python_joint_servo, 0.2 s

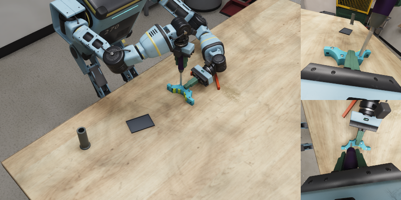R joints 111 5 -66 78 77 -107 144, 531 23 176, -1 7 -100, 96 26 0, 29. L joints 81 24 -56 63 128 -70 90, 564 30 46, -17 -95 -24, -98 18 -1, 0. Torso joints 353. Base. Camera 1423 -960 1251, -54 47 -70, 68 73 -4
right.servo_j([1.942, 0.079, -1.144, 1.366, 1.346, -1.874, 2.519])
right.gripper.move(0.029)
left.servo_j([1.415, 0.412, -0.979, 1.108, 2.233, -1.215, 1.576])
left.gripper.move(0.000)
torso.move(0.353)
base.move(0.000, 0.000, 0.000)

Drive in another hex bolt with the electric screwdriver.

right.servo_j([1.934, 0.079, -1.152, 1.358, 1.340, -1.866, 2.512])
right.gripper.move(0.000)
left.servo_j([1.416, 0.408, -0.997, 1.091, 2.211, -1.215, 1.578])
